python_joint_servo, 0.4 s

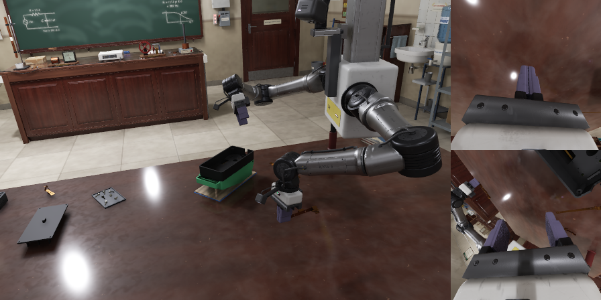R joints 66 31 -56 106 103 -85 62, 463 -42 290, -25 61 -76, 7 -77 -64, 67. L joints 47 93 -65 122 78 -72 57, 353 487 145, 8 5 -100, 42 -91 -1, 0. Torso joints 312. Base. Camera 474 1374 779, 5 -91 -41, -100 -3 -6
right.servo_j([1.159, 0.544, -0.981, 1.850, 1.801, -1.480, 1.077])
right.gripper.move(0.067)
left.servo_j([0.827, 1.621, -1.140, 2.124, 1.357, -1.249, 0.995])
left.gripper.move(0.000)
torso.move(0.312)
base.move(0.000, 0.000, 0.000)

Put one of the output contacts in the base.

right.servo_j([1.030, 0.574, -0.912, 1.862, 1.890, -1.399, 0.949])
right.gripper.move(0.062)
left.servo_j([0.875, 1.424, -1.065, 2.237, 1.340, -1.434, 1.252])
